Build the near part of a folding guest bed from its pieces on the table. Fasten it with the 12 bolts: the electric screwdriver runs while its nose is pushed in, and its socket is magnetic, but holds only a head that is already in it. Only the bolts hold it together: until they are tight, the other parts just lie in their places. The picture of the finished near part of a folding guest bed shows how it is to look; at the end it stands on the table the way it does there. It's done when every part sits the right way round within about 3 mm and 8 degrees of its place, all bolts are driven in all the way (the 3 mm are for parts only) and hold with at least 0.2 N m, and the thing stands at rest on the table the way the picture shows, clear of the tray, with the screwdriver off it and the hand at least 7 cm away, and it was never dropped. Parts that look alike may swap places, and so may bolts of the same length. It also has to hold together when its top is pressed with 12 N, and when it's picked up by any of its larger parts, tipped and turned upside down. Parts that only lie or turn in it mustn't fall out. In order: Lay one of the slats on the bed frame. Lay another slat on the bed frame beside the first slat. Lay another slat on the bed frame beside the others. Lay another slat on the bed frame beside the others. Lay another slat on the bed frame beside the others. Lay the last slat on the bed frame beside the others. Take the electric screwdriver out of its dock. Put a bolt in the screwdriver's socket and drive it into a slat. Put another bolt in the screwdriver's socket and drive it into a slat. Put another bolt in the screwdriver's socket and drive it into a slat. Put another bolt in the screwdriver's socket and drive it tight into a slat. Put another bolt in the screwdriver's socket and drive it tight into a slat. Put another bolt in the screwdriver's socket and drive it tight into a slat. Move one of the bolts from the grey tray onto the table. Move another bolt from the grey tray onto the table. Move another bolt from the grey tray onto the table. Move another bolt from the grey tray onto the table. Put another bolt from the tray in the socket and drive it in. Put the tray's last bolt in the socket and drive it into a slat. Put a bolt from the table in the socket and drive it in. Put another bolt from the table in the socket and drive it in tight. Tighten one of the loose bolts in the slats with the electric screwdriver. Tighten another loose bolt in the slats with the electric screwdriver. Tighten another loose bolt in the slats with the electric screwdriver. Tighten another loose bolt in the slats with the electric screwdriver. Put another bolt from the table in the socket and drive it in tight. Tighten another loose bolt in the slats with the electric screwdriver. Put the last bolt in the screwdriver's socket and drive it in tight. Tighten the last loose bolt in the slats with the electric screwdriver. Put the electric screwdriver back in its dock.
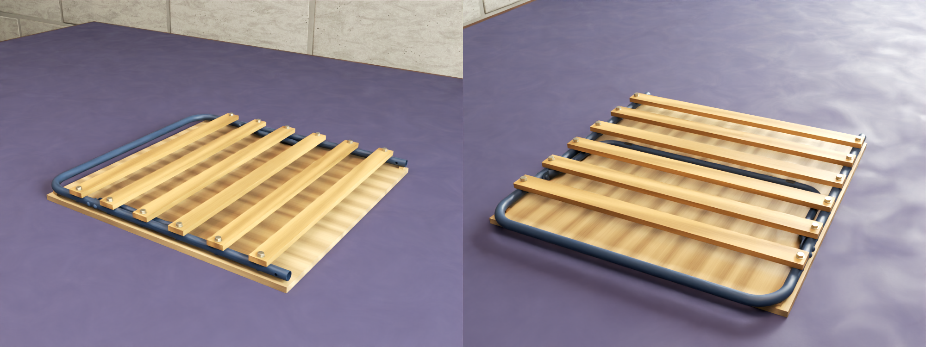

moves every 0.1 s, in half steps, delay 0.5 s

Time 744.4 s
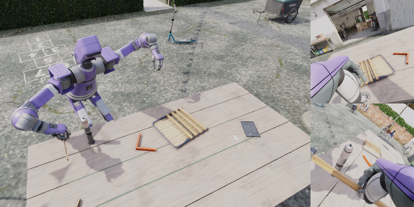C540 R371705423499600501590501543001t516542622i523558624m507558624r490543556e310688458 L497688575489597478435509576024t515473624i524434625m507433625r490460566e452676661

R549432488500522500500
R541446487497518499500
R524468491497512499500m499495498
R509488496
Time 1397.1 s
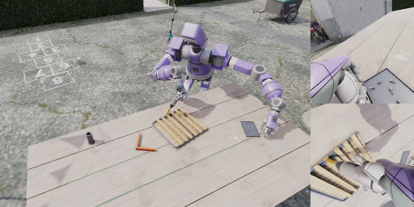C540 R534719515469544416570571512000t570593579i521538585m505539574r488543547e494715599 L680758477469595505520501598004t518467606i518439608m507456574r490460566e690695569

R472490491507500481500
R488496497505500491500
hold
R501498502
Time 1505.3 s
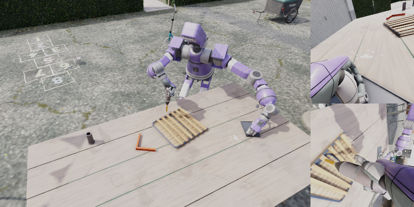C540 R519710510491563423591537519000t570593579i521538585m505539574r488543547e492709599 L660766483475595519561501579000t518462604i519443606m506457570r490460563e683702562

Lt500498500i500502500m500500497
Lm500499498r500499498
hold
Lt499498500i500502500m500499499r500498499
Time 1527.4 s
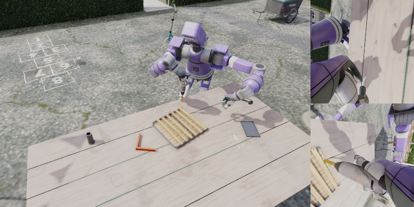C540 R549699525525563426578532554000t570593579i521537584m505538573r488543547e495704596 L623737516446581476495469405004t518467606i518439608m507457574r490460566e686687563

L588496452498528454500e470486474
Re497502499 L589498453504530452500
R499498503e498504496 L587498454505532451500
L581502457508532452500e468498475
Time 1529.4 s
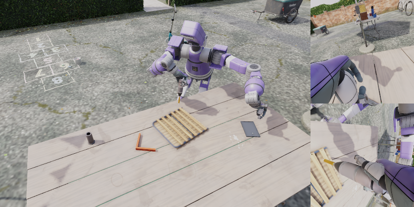C540 R542700522524563426577533554000t570593579i521537584m505538573r488543547e486703593 L673733485521595477427499432004t518467606i518439608m507457574r490460566e664682548

hold
hold
hold
hold
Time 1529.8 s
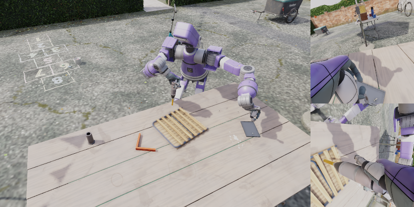C540 R534700519525563427577533554000t570593579i521537584m505538573r488543547e481703590 L665733481521595477426500432004t518467606i518439608m507457574r490460566e658682546

hold
hold
hold
hold
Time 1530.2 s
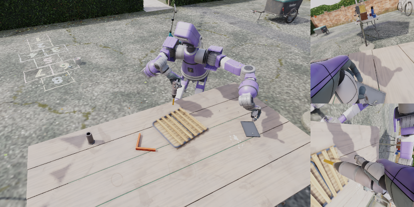C540 R535700519524563426577533554000t570593579i521537584m505538573r488543547e481703590 L665733482521595477426500432004t518467606i518439608m507457574r490460566e659682546

R501508502
R500524500
R498540501
R499546503
R499546503
R500538500
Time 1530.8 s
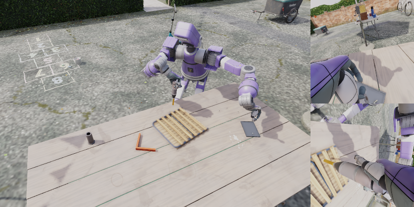C540 R535701519524563426577533554000t570593579i521537584m505538573r488543547e481704591 L666733482521595477426500432004t518467606i518439608m507457574r490460566e659682546

R500526500
hold
hold
hold
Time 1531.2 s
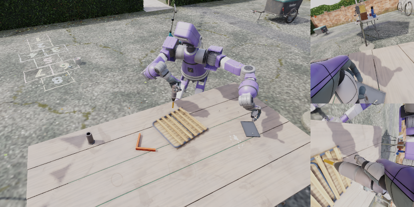C540 R535710519524563426577533554000t570593579i521537584m505538573r488543547e481710593 L665733482521595477426500432004t518467606i518439608m507457574r490460566e659682546

hold
hold
hold
hold
hold
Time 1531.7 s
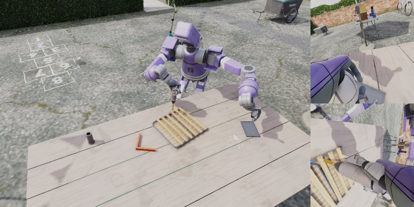C540 R535714519524563426577533554000t570593579i521537584m505538573r488543547e481712594 L666733482521595477426500432004t518467606i518439608m507457574r490460566e659682546

hold
hold
hold
hold
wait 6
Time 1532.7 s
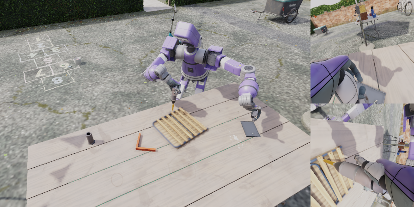C540 R535713519524563426577533554000t570593579i521537584m505538573r488543547e481712594 L666733482521595477426500432004t518467606i518439608m507457574r490460566e659682546

hold
hold
hold
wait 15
R496502502
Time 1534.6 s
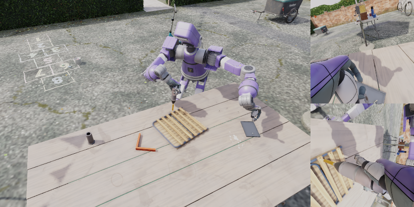C540 R535713519524563426577533554000t570593579i521537584m505538573r488543547e481712594 L666733482521595477426500432004t518467606i518439608m507457574r490460566e659682546

R494506505
R492506506
R494506505
R495504504
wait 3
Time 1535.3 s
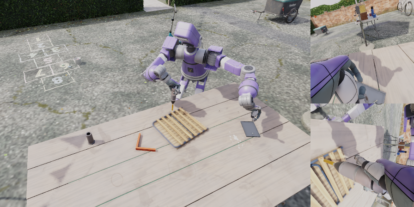C540 R534715520524563426577533554000t570593579i521537584m505538573r488543547e480713595 L665733482521595477426500432004t518467606i518439608m507457574r490460566e659682546

hold
hold
hold
hold
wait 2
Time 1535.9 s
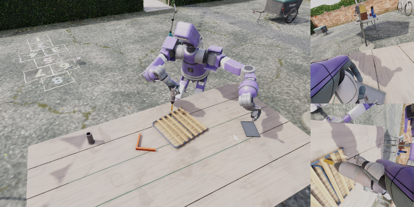C540 R533715520524563426577533554000t570593579i521537584m505538573r488543547e479713596 L666733482521595477426500432004t518467606i518439608m507457574r490460566e659682546

hold
hold
hold
hold
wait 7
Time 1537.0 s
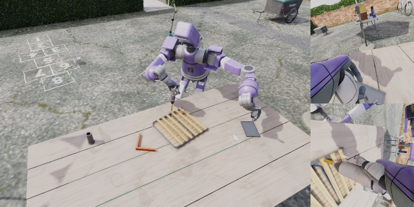C540 R533715520524563426577533554000t570593579i521537584m505538573r488543547e479713596 L666733482521595477426500432004t518467606i518439608m507457574r490460566e659682546

hold
R500500500
R500502500
R500504500
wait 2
R499500503
hold
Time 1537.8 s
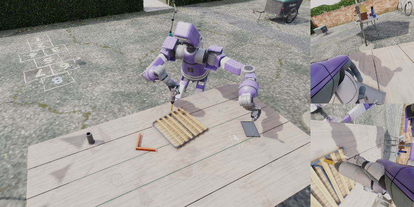C540 R533716520524563426577533554000t570593579i521537584m505538573r488543547e479714596 L666733482521595477426500432004t518467606i518439608m507457574r490460566e659682546

R500500500
R500500500
R500502500
hold
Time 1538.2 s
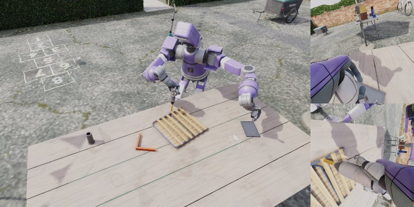C540 R533716520524563426577533554000t570593579i521537584m505538573r488543547e479714596 L666733482521595477426500432004t518467606i518439608m507457574r490460566e659682546

R500498500
R501498502
hold
hold
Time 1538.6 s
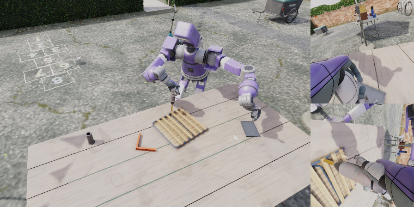C540 R533717520524563426577533554000t570593579i521537584m504538573r488543547e479714596 L666733482521595477426500432004t518467606i518439608m507457574r490460566e659682546

hold
hold
R500498500
hold
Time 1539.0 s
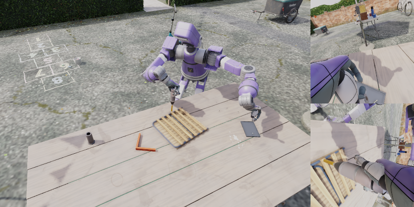C540 R533717520524563427577533554000t570593579i521537584m504538573r488543547e479714596 L666733482521595477426500432004t518467606i518439608m507457574r490460566e659682546

R500500500
hold
R501502502
hold
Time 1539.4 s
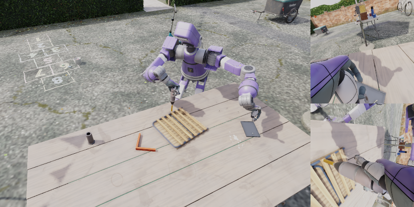C540 R533717520524563427577533554000t570593579i521537584m504538573r488543547e479714596 L666733482521595477426500432004t518467606i518439608m507457574r490460566e659682546

R500498500
hold
hold
hold
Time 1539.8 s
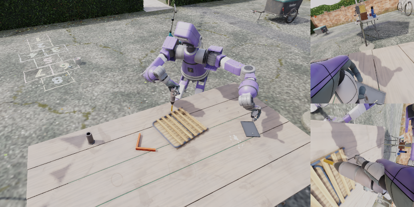C540 R533717520524563427577533554000t570593579i521537584m504538573r488543547e479714596 L666733482521595477426500432004t518467606i518439608m507457574r490460566e659682546

hold
hold
hold
hold
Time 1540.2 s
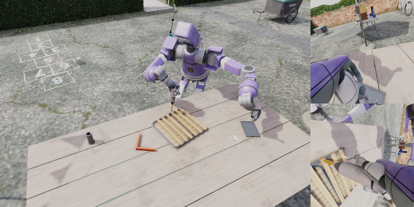C540 R533717520524564427577533554000t570593579i521537584m504538573r488543547e479714596 L666733482521595477426500432004t518467606i518439608m507457574r490460566e659682546

hold
hold
hold
hold
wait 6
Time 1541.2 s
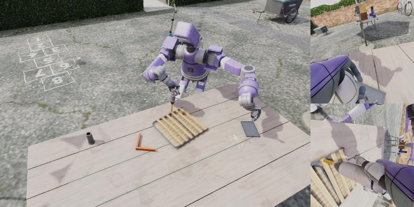C540 R533717520524563427577533554000t570593579i521537584m504538573r488543547e479714596 L666733482521595477426500432004t518467606i518439608m507457574r490460566e659682546

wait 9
R501498502
R501496502
hold
R500496500
hold
hold
R501500502
hold
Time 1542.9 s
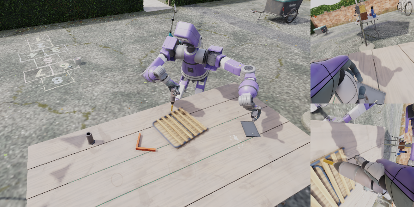C540 R533716520524563426577533554000t570593579i521537584m504538573r488543547e479714596 L666733482521595477426500432004t518467606i518439608m507457574r490460566e659682546

R500502500
hold
R501502502
R499500503
R498500501
hold
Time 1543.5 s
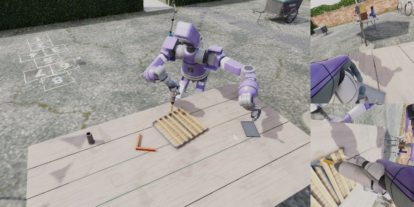C540 R533717520524563426577533554000t570593579i521537584m504538573r488543547e480714596 L666733482521595477426500432004t518467606i518439608m507457574r490460566e659682546

R499500498
R497500499
R497500499
hold
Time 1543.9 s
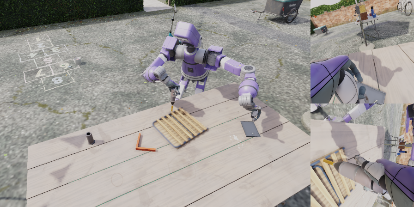C540 R533717520524563426577533554000t570593579i521537584m504538573r488543547e479715596 L666733482521595477426500432004t518467606i518439608m507457574r490460566e659682546

R500500500
R500500500
hold
R498502501
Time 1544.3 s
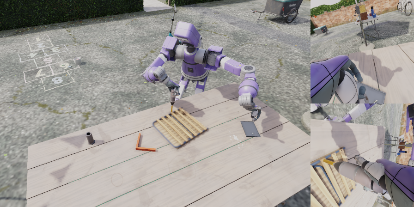C540 R533718520524563426577533554000t570593579i521537584m504538573r488543547e480715596 L666733482521595477426500432004t518467606i518439608m507457574r490460566e659682546

hold
R500502500
R500498500
hold
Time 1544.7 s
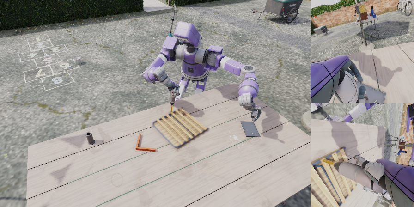C540 R533718519524563426577533554000t570593579i521537584m504538573r488543547e480715596 L666733482521595477426500432004t518467606i518439608m507457574r490460566e659682546

hold
hold
hold
hold
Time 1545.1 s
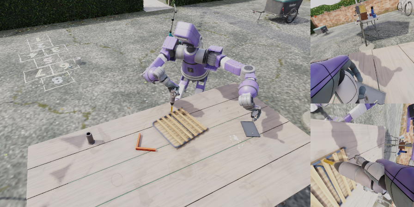C540 R533718519524563427577533554000t570593579i521537584m504538573r488543547e480715596 L666733482521595477426500432004t518467606i518439608m507457574r490460566e659682546

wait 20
R500500500
hold
R502500499
hold
R498500501
R496500502i500498494
R495500498
R498500496
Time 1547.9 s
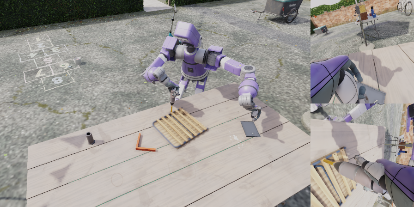C540 R533718519524563427577533554000t570593579i521537584m504538573r488543547e480715596 L666733482521595477426500432004t518467606i518439608m507457574r490460566e659682546

R503500496
R506498499
R505498502
R503498505
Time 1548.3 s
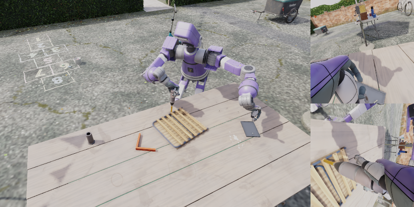C540 R532718519524563427577533554000t570593579i521537584m504538573r488543547e480715596 L666733482521595477426500432004t518467606i518439608m507457574r490460566e659682546

R498498505
R495498503
R492500497
R496500495
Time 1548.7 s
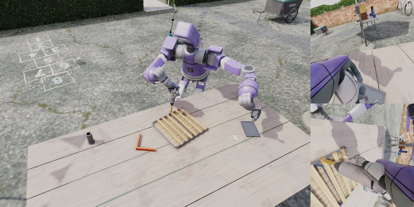C540 R533718519524564427577533554000t570593579i521537584m504538573r488543547e480715596 L666733482521595477426500432004t518467606i518439608m507457574r490460566e659682546

R502500495
R508500498
R508500503
R505498506
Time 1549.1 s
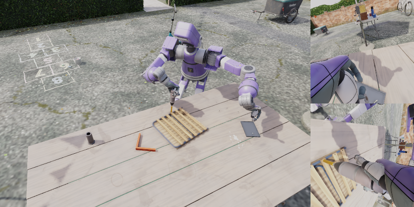C540 R532718519524563426577533554000t570593579i521537584m504538573r488543547e480715596 L666733482521595477426500432004t518467606i518439608m507457574r490460566e659682546

R498498505
R493498503
R493500499
R496500495
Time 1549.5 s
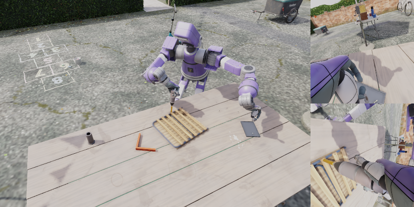C540 R533719519524564427577533554000t570593579i521537584m504538573r488543547e480715596 L666733482521595477426500432004t518467606i518439608m507457574r490460566e659682546

R502500495
R505500497
R505498502
R502498504
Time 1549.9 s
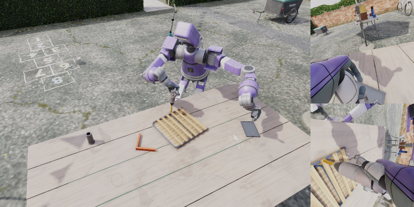C540 R532718519524563426577533554000t570593579i521537584m504538573r488543547e480715596 L666733482521595477426500432004t518467606i518439608m507457574r490460566e659682546

hold
R498500501
R498500501
hold
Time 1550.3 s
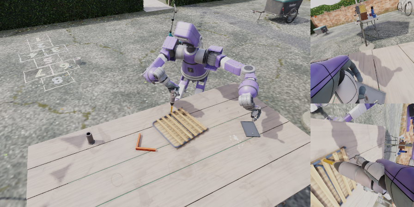C540 R533718519524564427577533554000t570593579i521537584m504538573r488543547e480715596 L666733482521595477426500432004t518467606i518439608m507457574r490460566e659682546

hold
hold
Re523524493
hold
hold
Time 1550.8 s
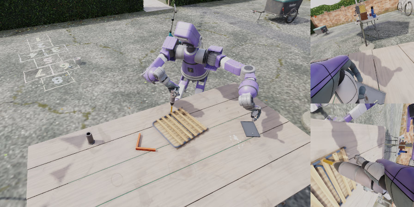C540 R533718519524563427577533554000t570593579i521537584m504538573r488543547e480715596 L666733482521595477426500432004t518467606i518439608m507457574r490460566e659682546

hold
hold
hold
hold
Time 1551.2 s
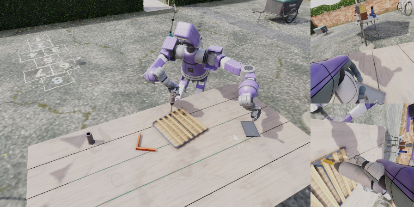C540 R533718519525563427577533554000t570593579i521537584m504538573r488543547e483718595 L666733482521595477426500432004t518467606i518439608m507457574r490460566e659682546

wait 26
R500502500
R500504500
R500506500
R500508500
R502508499
R501508497
R499508498i500498494m501501493
hold
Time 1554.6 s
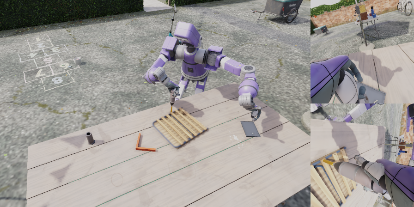C540 R533719519524564427577533554000t570593579i521537584m504538573r488543547e483718595 L666733482521595477426500432004t518467606i518439608m507457574r490460566e659682546

hold
hold
hold
hold
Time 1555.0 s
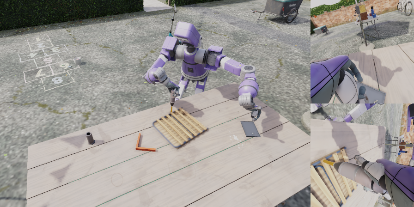C540 R533719519524564427577533554000t570593579i521537584m504538573r488543547e483718595 L666733482521595477426500432004t518467606i518439608m507457574r490460566e659682546

hold
hold
hold
hold
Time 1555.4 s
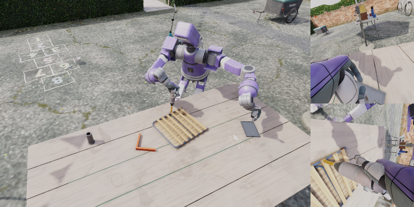C540 R533720519524564427577533554000t570593579i521537584m505538573r488543547e483718595 L666733482521595477426500432004t518467606i518439608m507457574r490460566e659682546

hold
hold
hold
hold
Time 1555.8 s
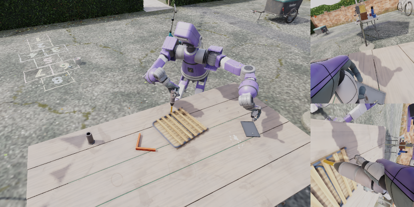C540 R533720519524564427577533554000t570593579i521537584m505538573r488543547e483718595 L666733482521595477426500432004t518467606i518439608m507457574r490460566e659682546

hold
hold
hold
hold
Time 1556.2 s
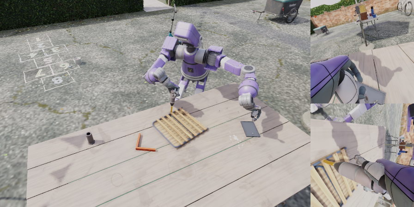C540 R533720519524564427577533554000t570593579i521537584m505538573r488543547e483718595 L666733482521595477426500432004t518467606i518439608m507457574r490460566e659682546

hold
hold
R500502500
R500498500
